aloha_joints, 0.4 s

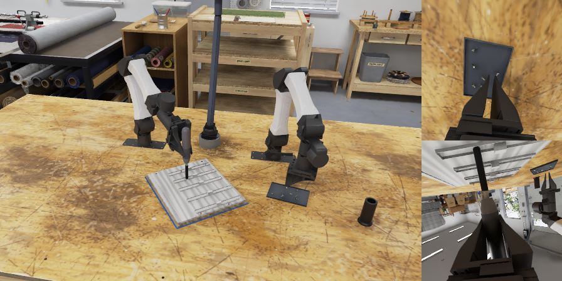R joints 46 -22 149 -19 90 0, 320 -34 136, 66 68 -30, -72 70 1, 31. L joints -22 3 121 57 88 56, 302 350 41, 1 -4 -100, -97 22 -2, 10. Camera 1373 222 798, -86 -14 -49, -17 99 2
[-0.376, 0.044, 2.113, 0.988, 1.533, 0.969, 0.14, 0.795, -0.391, 2.595, -0.324, 1.567, 0.004, 0.42]

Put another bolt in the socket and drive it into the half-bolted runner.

[-0.399, 0.025, 2.156, 0.960, 1.572, 0.948, 0.14, 0.795, -0.391, 2.595, -0.324, 1.567, 0.004, 0.35]
